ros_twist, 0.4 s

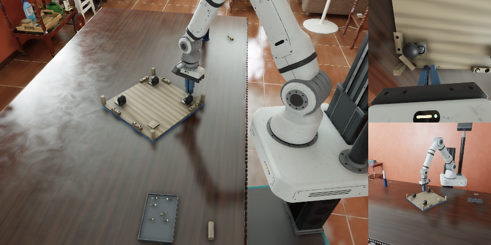R 361 -343 34, 0 -1 -100, 76 -64 0, 6. Base. Camera 486 645 776, -7 -73 -68, -99 10 0

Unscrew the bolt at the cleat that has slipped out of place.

twist: {linear: {x: -0.002, y: 0.000, z: 0.000}, angular: {x: -0.01, y: 0.00, z: 1.95}}
gripper: {position: 0.004}
cmd_vel: {linear: {x: 0.000, y: 0.000}, angular: {z: 0.000}}
